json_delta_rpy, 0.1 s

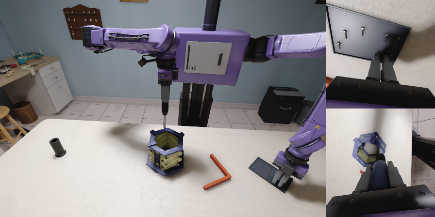R 349 -163 315, 0 1 -100, -100 -7 0, 35. L 459 324 23, 11 -9 -99, 63 78 0, 9. Base. Camera 889 -95 620, -82 -12 -56, -15 99 1

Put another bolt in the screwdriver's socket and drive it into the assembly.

{"right": {"position": {"x": -0.4, "y": 0.2, "z": -1.0}, "grip": 0.26}, "left": {"position": {"x": -0.1, "y": -0.1, "z": -0.9}}}
